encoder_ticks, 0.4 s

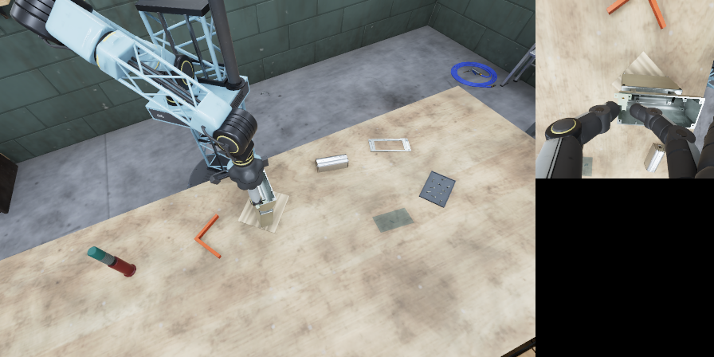R joints -9 40 62 109 -41 58 -132, 415 495 263, 0 -1 -100, -74 -67 1, 14, tips 0 -20 176, 30 125 157, 0 17 178, -30 124 157. Torso joints 506. Base. Camera 772 768 970, -49 -29 -82, -37 92 -10
1947,2498,2754,3285,1578,2710,541,14,0,-20,176,30,125,157,0,17,178,-30,124,157,506,0,0,2048

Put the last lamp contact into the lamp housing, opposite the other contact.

1945,2500,2751,3285,1577,2708,545,14,0,-20,176,30,125,157,0,17,178,-30,124,157,506,0,0,2048
